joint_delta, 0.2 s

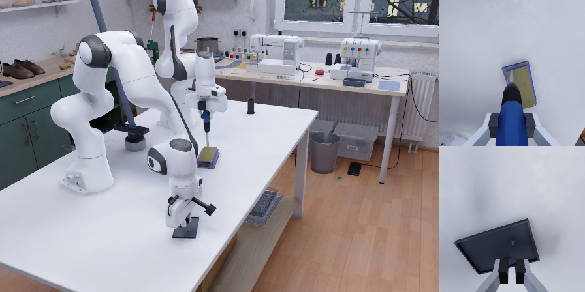R joints -10 27 -4 131 5 22 -202, 567 -499 805, -1 0 -100, 5 -100 0, 8. L joints 39 -9 4 154 2 35 -48, 358 79 948, 0 -1 -100, 100 0 0, 28. Camera 1158 -1452 1587, -40 82 -42, 90 42 -2

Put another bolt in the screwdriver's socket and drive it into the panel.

R500500500500500500500501 L500499500500501501499472
